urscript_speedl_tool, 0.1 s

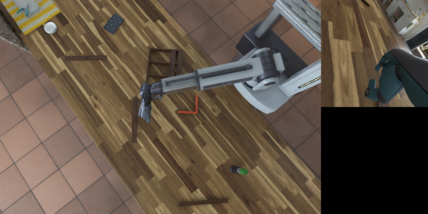R -100 1359 236, 0 100 5, -11 5 -99, 10, tips 17 27 104, 18 68 106, 6 36 87, -9 31 78, -18 32 70. Base. Camera 1434, -2 98 21, 100 2 0

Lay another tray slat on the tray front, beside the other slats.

speedl(in_tool([-0.180, 0.041, 0.027, -0.06, 0.00, -0.19]), a=5)
rq_move(229)
set_thumb([0.000, 0.000, 0.000])
set_index([0.000, 0.000, 0.000])
set_middle([0.000, 0.000, 0.000])
set_ring([0.000, 0.000, 0.000])
set_little([0.000, 0.000, 0.000])
set_base([0.000, 0.000, 0.00])
